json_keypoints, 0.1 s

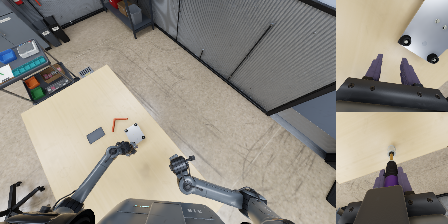R 175 -51 263, -1 0 -100, 83 56 0, 29. L 240 280 92, 0 0 -100, 87 -50 0, 44. Base. Camera 216 4 1054, 36 2 -93, 7 -100 0
{"right": {"points": [175.4, -51.5, 382.5, 154.4, -65.3, 262.6, 195.1, -37.4, 262.4]}, "left": {"points": [239.7, 280.5, 211.5, 267.7, 264.4, 91.6, 212.5, 296.3, 91.4]}, "base": [0.0, 0.0, 0.000]}

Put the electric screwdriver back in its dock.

{"right": {"points": [175.6, -52.5, 364.6, 167.1, -58.0, 244.6, 183.6, -46.8, 244.6]}, "left": {"points": [240.0, 280.5, 211.6, 268.1, 264.3, 91.8, 212.9, 296.3, 91.5]}}
